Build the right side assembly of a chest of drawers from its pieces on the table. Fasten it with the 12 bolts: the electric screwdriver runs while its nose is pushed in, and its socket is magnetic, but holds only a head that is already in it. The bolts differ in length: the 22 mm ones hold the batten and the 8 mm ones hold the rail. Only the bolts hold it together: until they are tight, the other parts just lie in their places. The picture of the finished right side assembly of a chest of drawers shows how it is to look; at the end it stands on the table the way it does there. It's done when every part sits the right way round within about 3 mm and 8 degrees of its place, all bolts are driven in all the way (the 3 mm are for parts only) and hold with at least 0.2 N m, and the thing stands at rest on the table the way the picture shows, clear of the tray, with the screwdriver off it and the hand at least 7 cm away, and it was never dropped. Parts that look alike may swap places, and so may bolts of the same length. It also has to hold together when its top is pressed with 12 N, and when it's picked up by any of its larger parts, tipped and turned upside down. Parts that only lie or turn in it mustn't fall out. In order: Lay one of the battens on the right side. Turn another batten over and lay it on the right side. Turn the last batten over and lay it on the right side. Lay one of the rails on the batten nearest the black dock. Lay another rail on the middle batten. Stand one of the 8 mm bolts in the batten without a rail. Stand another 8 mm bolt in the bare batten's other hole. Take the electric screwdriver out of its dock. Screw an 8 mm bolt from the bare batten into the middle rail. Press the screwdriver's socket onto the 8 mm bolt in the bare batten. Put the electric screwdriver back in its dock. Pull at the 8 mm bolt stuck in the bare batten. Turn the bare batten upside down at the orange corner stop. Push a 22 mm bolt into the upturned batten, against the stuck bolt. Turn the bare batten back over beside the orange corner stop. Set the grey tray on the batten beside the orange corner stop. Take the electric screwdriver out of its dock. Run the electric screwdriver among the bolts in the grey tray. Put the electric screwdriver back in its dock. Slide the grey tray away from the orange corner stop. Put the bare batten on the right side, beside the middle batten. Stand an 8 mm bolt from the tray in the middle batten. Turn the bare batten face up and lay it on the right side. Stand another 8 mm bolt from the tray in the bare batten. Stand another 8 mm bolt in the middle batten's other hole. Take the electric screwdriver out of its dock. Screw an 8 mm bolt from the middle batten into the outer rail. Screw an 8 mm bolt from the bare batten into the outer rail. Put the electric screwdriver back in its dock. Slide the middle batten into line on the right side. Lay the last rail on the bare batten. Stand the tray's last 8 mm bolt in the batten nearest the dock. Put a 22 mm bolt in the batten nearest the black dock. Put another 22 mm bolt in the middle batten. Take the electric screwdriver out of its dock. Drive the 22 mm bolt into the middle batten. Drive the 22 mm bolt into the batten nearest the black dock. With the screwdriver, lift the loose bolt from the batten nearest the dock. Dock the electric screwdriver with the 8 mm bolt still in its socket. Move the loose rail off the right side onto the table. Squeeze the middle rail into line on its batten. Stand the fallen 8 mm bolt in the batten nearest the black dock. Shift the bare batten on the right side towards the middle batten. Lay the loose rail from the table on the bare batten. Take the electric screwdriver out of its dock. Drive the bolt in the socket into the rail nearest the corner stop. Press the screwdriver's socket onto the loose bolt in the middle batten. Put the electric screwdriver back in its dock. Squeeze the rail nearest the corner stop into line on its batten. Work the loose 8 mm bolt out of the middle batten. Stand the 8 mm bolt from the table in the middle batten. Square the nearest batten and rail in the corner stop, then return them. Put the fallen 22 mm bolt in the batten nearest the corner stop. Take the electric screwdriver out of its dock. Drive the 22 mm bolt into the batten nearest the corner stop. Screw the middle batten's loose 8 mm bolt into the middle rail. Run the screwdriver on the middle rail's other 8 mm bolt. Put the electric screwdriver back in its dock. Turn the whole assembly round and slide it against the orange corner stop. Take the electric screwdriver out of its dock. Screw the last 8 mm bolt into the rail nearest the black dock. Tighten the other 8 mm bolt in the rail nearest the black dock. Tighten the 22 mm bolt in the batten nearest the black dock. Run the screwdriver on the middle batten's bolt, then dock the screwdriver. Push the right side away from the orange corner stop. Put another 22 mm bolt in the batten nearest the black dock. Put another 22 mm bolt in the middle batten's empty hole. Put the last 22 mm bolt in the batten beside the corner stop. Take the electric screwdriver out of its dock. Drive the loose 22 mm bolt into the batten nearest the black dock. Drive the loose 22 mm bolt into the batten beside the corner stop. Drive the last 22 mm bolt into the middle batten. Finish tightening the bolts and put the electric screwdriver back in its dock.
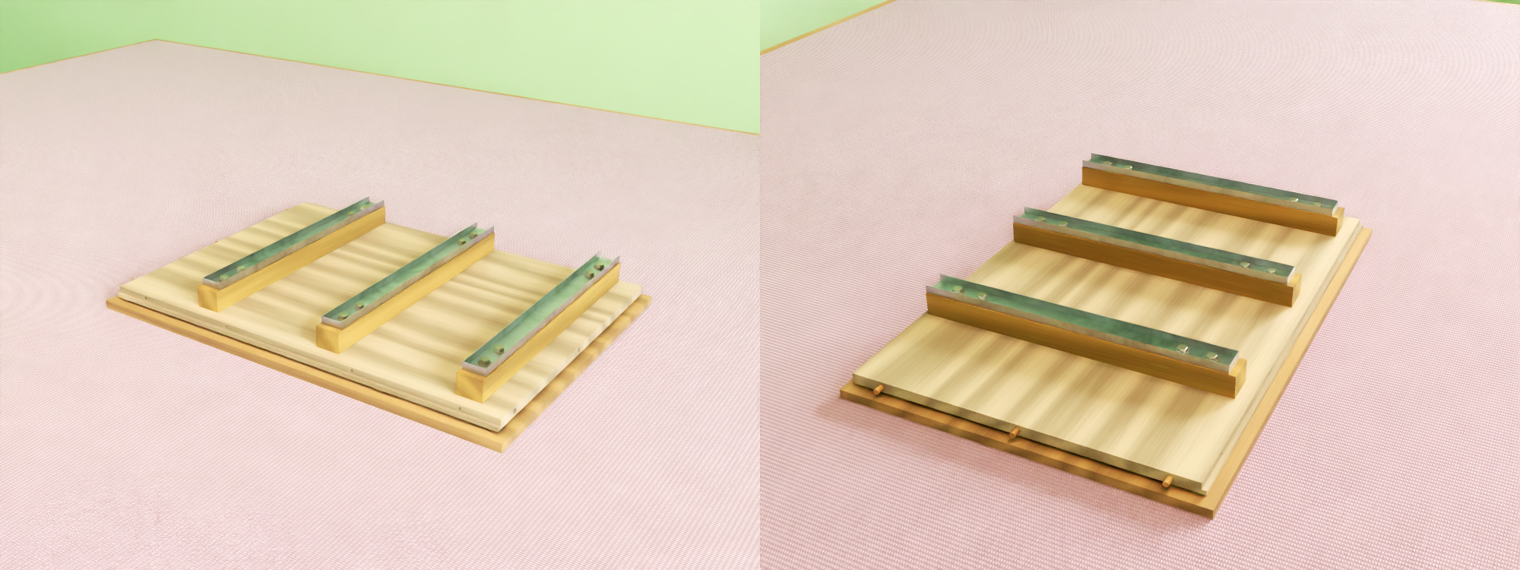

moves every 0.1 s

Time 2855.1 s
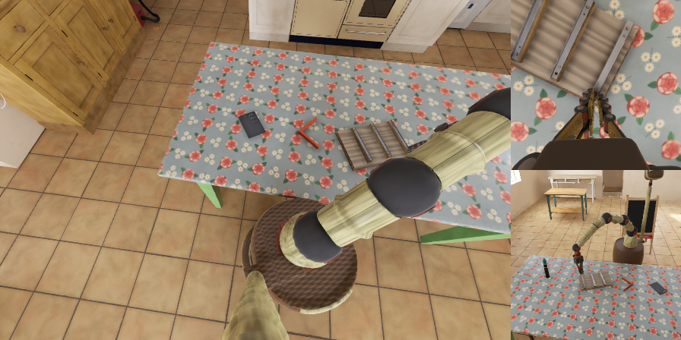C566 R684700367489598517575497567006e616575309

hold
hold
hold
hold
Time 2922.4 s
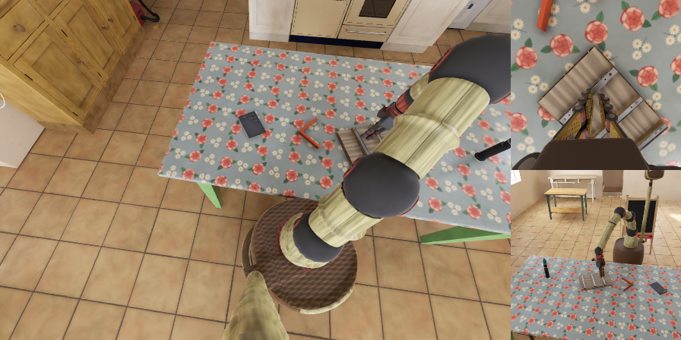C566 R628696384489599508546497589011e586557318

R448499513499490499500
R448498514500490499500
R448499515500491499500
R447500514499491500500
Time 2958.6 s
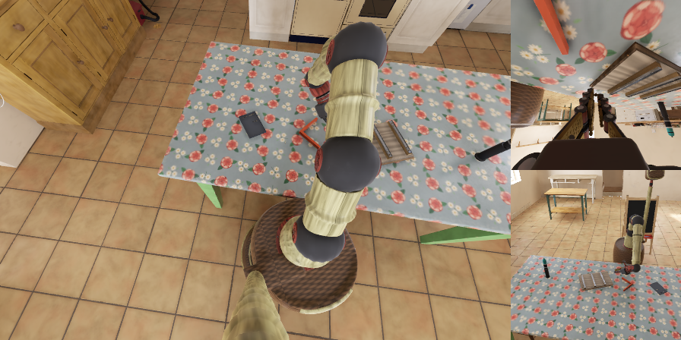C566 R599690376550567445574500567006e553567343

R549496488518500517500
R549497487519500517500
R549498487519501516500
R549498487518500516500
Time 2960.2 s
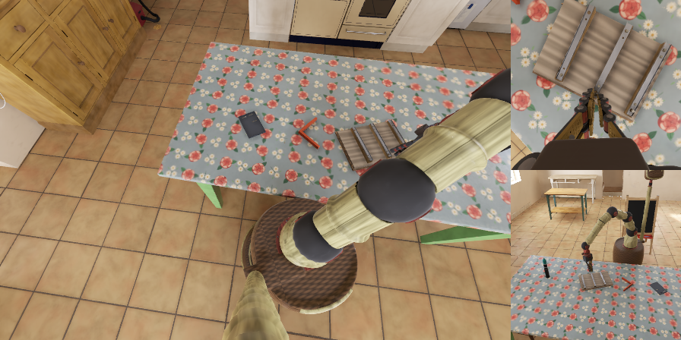C566 R660697362486598513574502567006e604561307

hold
R499500499
hold
hold
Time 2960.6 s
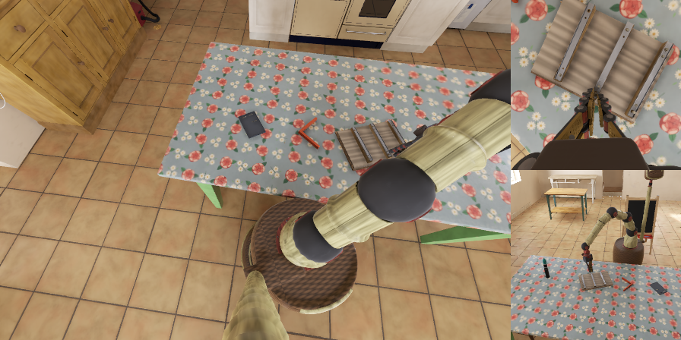C566 R660698362485598513574502567006e604562307

hold
hold
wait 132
R499499499
R499500499
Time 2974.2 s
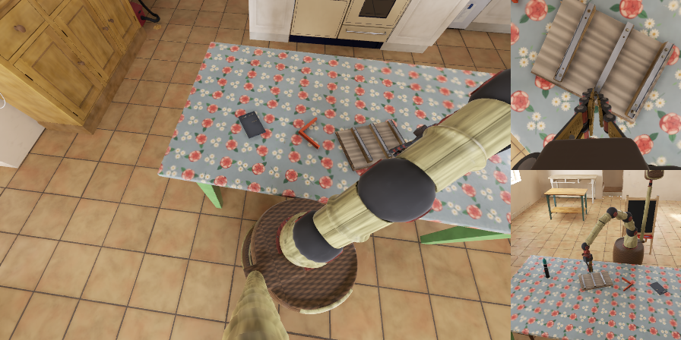C566 R660698362485598513574502567006e604562307

R499501499
R499502499
R499502499
R499501499
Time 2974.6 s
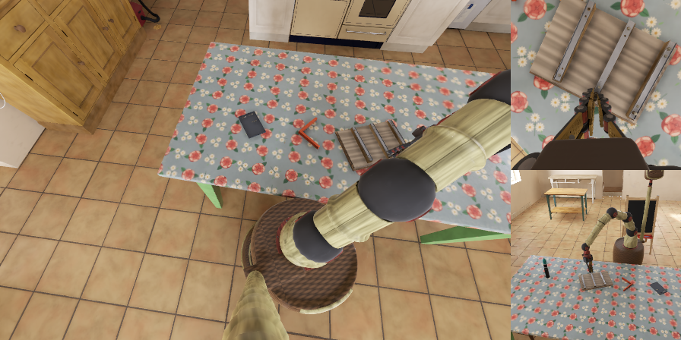C566 R660700362485598513574502567006e605563307

R500500499
R500500499
R499500499
R499500499
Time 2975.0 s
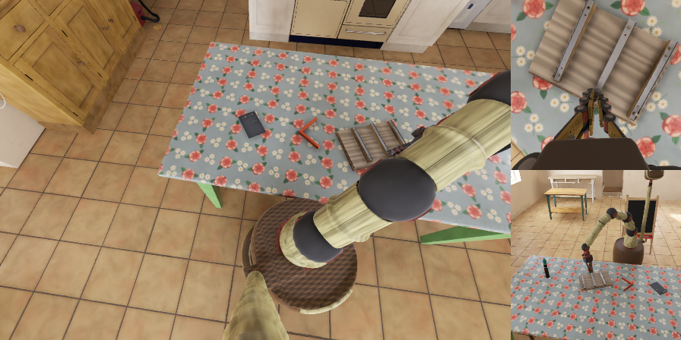C566 R660701362485598513574502567006e605563308

R499501499
hold
R499500499
hold
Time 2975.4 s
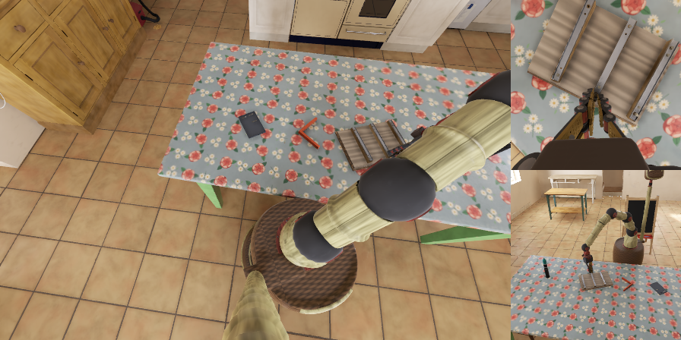C566 R660701362485598513574502567006e605564308

R499499498
hold
hold
hold
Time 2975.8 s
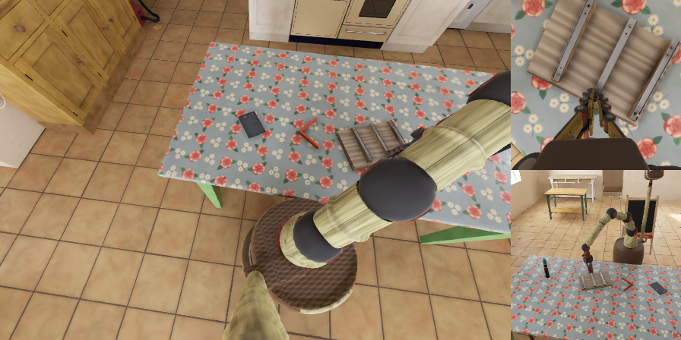C566 R660701362485598513574502567006e605564308

hold
hold
hold
hold
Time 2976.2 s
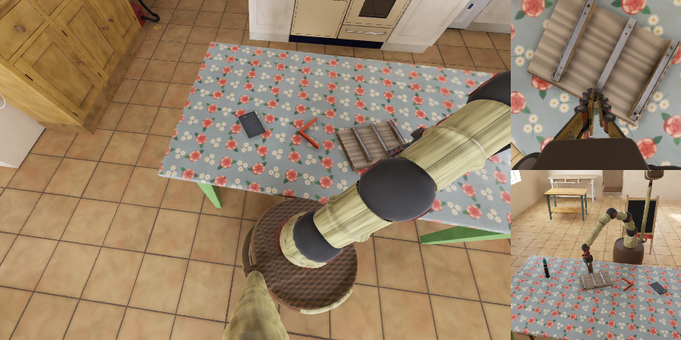C566 R660701362485598513574502567006e605564308

hold
hold
hold
hold
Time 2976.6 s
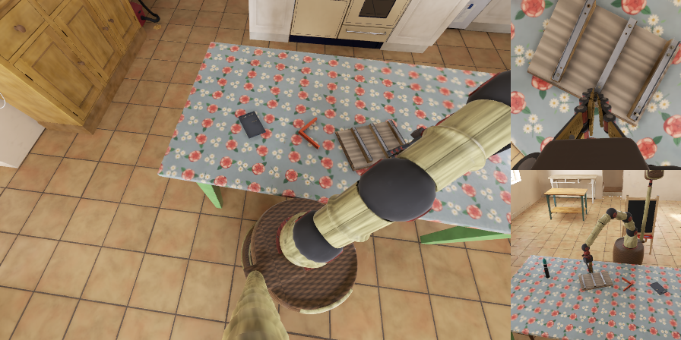C566 R660701362485598513574502567006e605564308

hold
hold
hold
hold
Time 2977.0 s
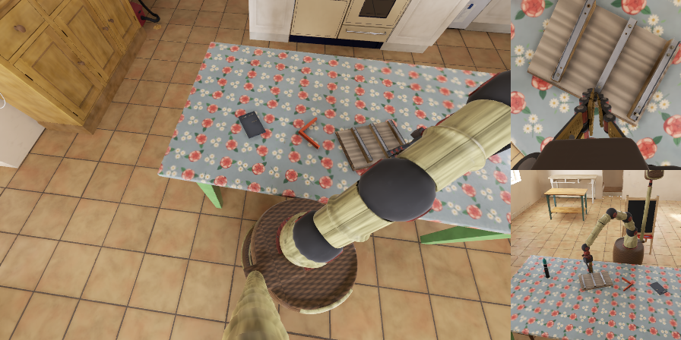C566 R660701362485598513574502567006e605564308

hold
hold
hold
hold
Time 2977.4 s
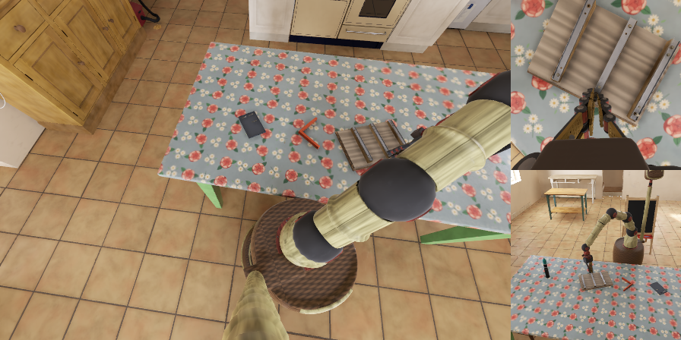C566 R660701362485598513574502567006e605564308

hold
hold
hold
hold
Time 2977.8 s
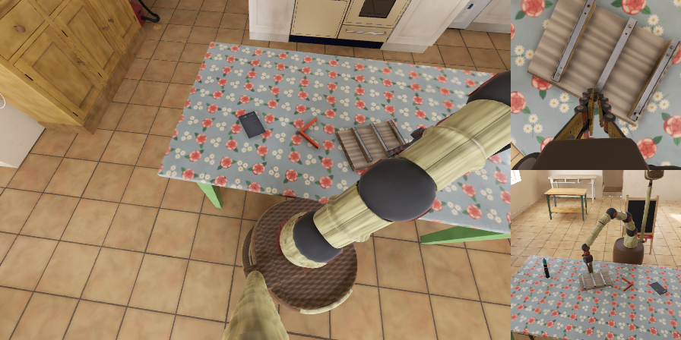C566 R660701362485598513574502567006e605564308

hold
hold
R499498499500499500514
R499498499500499500505
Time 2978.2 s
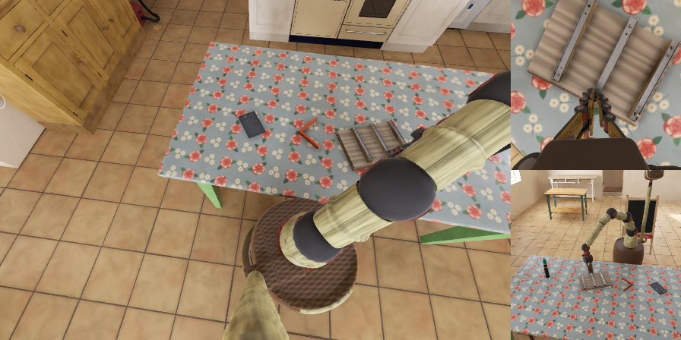C566 R660701362485598513574502567006e605564308

hold
R500499499
hold
hold
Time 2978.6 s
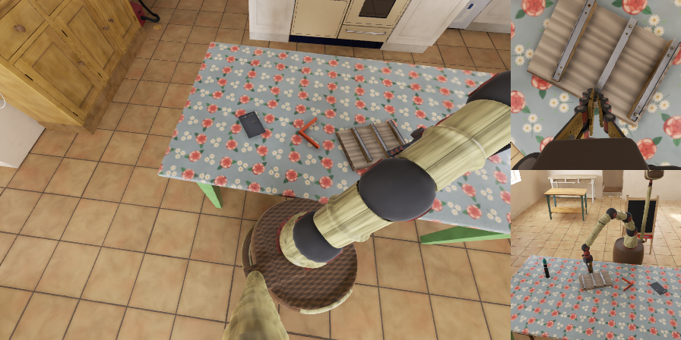C566 R660702362485598513574502568007e605564308

hold
hold
hold
hold
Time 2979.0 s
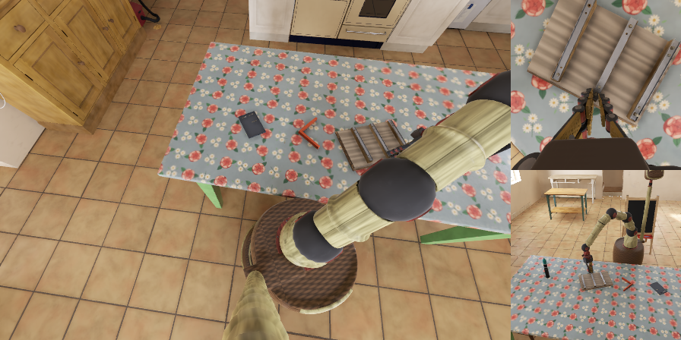C566 R660702362485598513574502568011e605564308

R499498499
hold
hold
hold
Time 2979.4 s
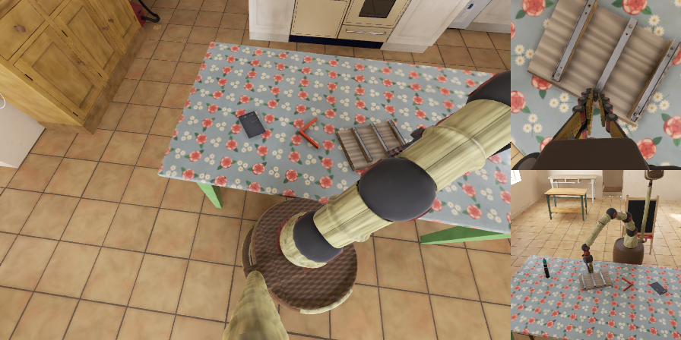C566 R660702362485598513574502568011e605564308

hold
hold
hold
hold
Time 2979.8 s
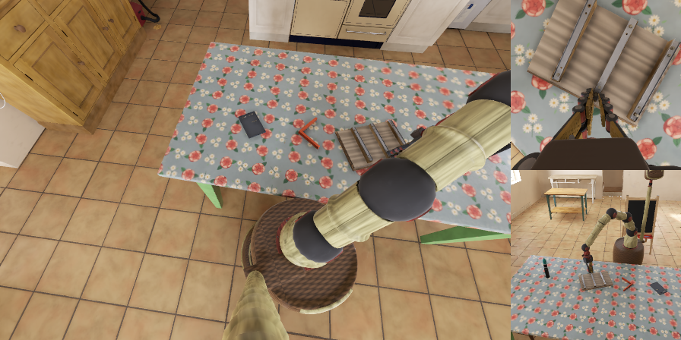C566 R660702362485598513574502568011e605564308

hold
hold
hold
hold
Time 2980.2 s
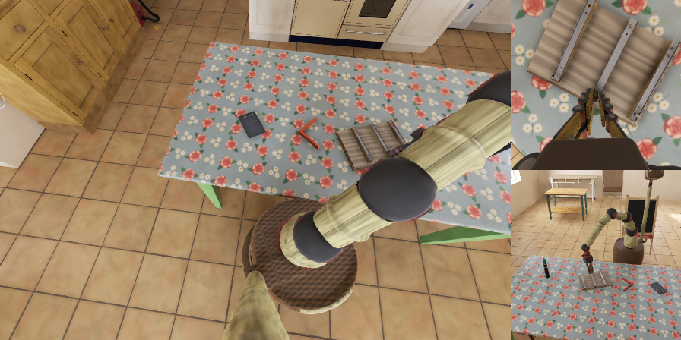C566 R660702362485598513574502568011e605564308

hold
hold
hold
hold
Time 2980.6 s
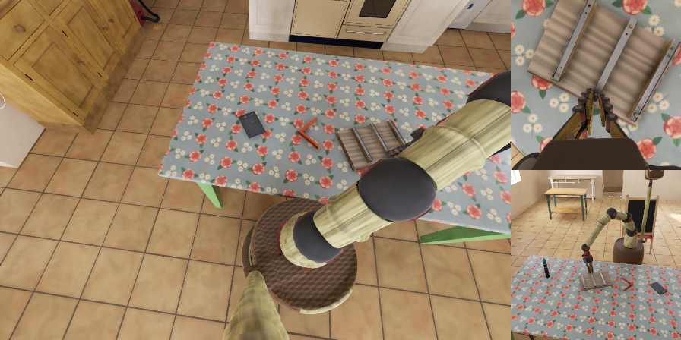C566 R660702362485598513574502568011e605564308

hold
hold
hold
hold
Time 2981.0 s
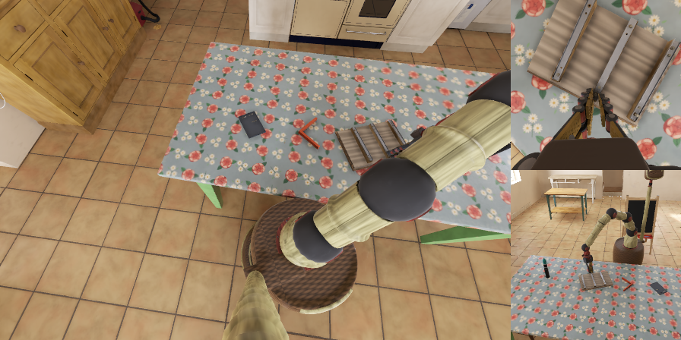C566 R660702362485598513574502568011e605564308

hold
hold
hold
hold
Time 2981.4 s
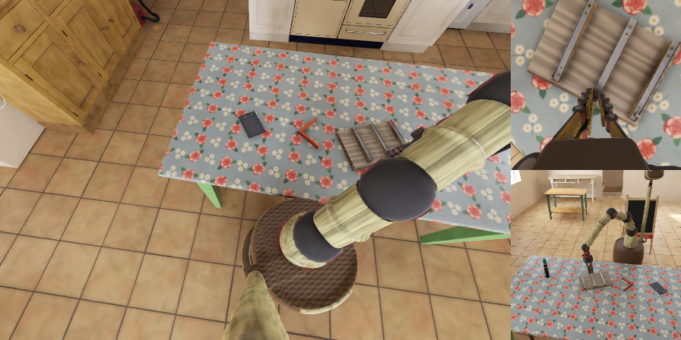C566 R660702362485598513574502568011e605564308

hold
hold
hold
hold
